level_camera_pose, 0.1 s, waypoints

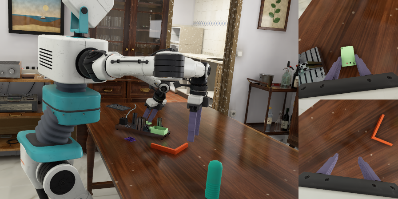R 202 385 1170, 0 100 0, 35 0 94, 78. L 18 515 1753, -33 90 29, 67 0 75, 50. Base. Camera 1292, 2 21 98, 100 -7 0
R550596543500600500535500594078 L504629688467590529567500575050 B500500500

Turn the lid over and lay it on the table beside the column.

L504629688468590529566500575065
